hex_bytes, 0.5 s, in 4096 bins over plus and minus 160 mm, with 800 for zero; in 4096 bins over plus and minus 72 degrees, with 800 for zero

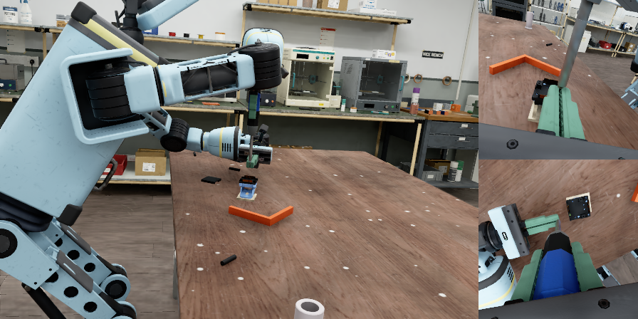R 57 172 1329, 0 100 0, -17 0 -98, 33. L 61 333 1337, -18 13 -98, -98 0 18, 2. Base. Camera 422, 2 23 97, 100 -7 0

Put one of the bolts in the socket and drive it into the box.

7F9802861800800800FCF800800800800800800FFF800800800
